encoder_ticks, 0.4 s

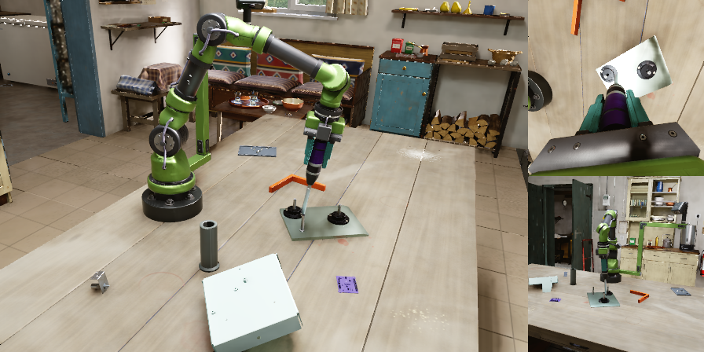R joints -17 20 -4 94 -21 89 60, 381 110 946, -15 3 -99, 95 28 -13, 37. Camera 668 -895 1361, -36 84 -41, 91 41 4
1851,2272,2000,3112,1812,3064,2725,37

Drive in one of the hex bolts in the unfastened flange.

1851,2269,2000,3118,1813,3060,2726,27
